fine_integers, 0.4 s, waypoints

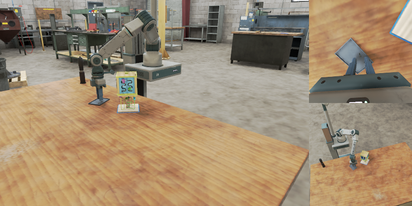R 163 -540 793, 0 0 -100, 98 -20 0, 24. Base. Camera 1285 -1206 1231, -66 66 -35, 71 71 0
16254,-54014,79336,-24369,-19827,-23,2435,0,0,0

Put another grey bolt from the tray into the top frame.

16082,-54104,77791,-24369,-19834,-18,1635,3,-1,2
